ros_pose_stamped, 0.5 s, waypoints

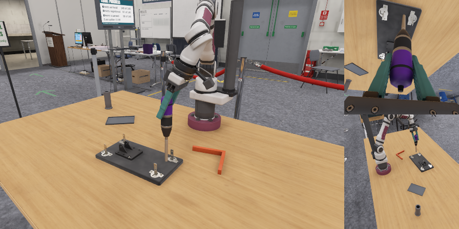R 434 97 986, 13 -40 -91, 97 22 4, 36. Camera 907 503 1232, -73 -57 -38, -62 79 0
pose: {position: {x: 0.4339, y: 0.0970, z: 0.9856}, orientation: {x: 0.612, y: 0.762, z: -0.117, w: 0.178}}
gripper: {position: 0.0355}

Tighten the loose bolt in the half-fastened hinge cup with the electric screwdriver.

pose: {position: {x: 0.4527, y: 0.1216, z: 0.9957}, orientation: {x: 0.608, y: 0.766, z: -0.128, w: 0.169}}
gripper: {position: 0.0261}
